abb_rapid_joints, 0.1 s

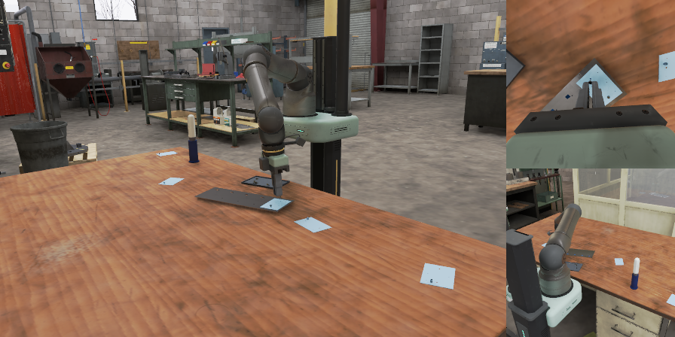R joints -20 73 41 65 -42 59 -101, 532 428 802, -8 3 -100, 31 95 0, 5. Torso joints 556. Base. Camera 1327 1376 1209, -58 -78 -26, -80 60 -3
MoveAbsJ [-19.6,72.7,40.9,64.6,-41.8,58.7,-100.8], vmax, fine, tool0;
g_MoveTo 5.2;
Set_torso [555.9];
Set_base [0.0,0.0,0.0];

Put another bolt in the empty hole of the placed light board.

MoveAbsJ [-19.7,73.0,40.7,64.6,-41.8,58.4,-100.6], vmax, fine, tool0;
g_MoveTo 4.8;
